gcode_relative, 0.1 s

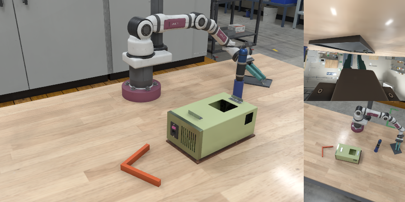R 169 548 28, 91 6 -41, -7 100 -1, 17. Camera 1120 -579 583, -78 44 -44, 49 87 0

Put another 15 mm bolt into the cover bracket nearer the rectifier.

G91 G1 X0.0 Y0.1 Z-1.5 A0.0 B0.0 C-0.2 S17.1
